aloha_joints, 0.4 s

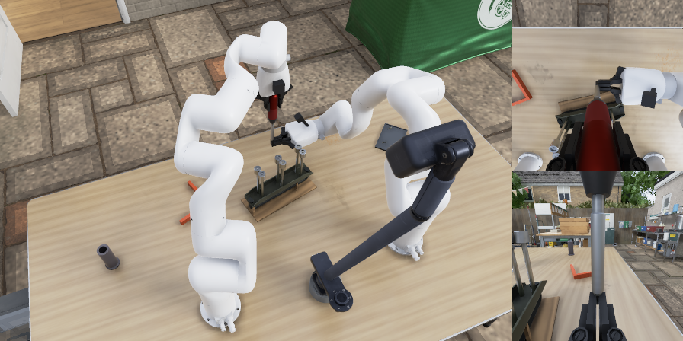R joints -7 37 12 117 90 82 -154, 531 -51 131, 0 100 0, 100 0 0, 3. L joints 24 27 20 65 -9 90 42, 531 -32 334, 0 0 -100, 0 -100 0, 34. Camera -383 346 1256, 57 -19 -80, -35 -94 -2
[0.422, 0.469, 0.352, 1.134, -0.158, 1.568, 0.740, 0.38, -0.115, 0.651, 0.211, 2.046, 1.565, 1.433, -2.688, 0.03]

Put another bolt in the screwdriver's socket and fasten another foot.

[0.415, 0.466, 0.353, 1.162, -0.151, 1.545, 0.737, 0.00, -0.116, 0.651, 0.212, 2.046, 1.566, 1.433, -2.688, 0.00]
